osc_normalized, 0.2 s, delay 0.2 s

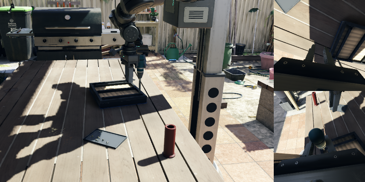R 296 106 200, -7 77 -64, 99 10 1, 36. L 368 281 181, 0 0 -100, 25 -97 0, 28. Base. Camera 453 1439 543, -10 -93 -34, -99 10 2

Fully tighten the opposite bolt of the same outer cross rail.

[0.000, 0.000, 0.000, -0.003, -0.001, -0.005, 0.99, 0.000, 0.000, 0.000, 0.000, 0.000, 0.000, 0.48, 0.000, 0.000, 0.000]
